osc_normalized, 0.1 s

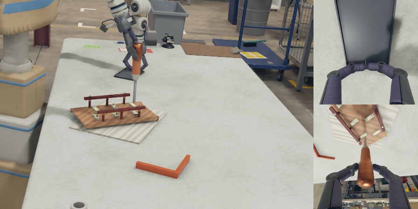R 537 -108 248, 43 7 -90, -13 99 2, 29, tips 0 -23 145, 0 22 145. L 372 451 -2, 1 0 -100, -100 6 -1, 2, tips 0 11 126, 0 -7 125. Base. Camera 1030 -1779 739, -22 91 -36, 96 27 9

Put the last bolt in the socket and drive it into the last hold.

[0.000, 0.000, 0.000, 0.000, 0.000, 0.000, 0.78, 0.000, 0.000, 0.000, 0.000, 0.000, 0.000, 0.000, 0.000, 0.000, 0.000, 0.000, 0.000, 1.00, 0.000, -0.007, 0.001, 0.000, 0.000, 0.000, 0.000, 0.000, 0.000]
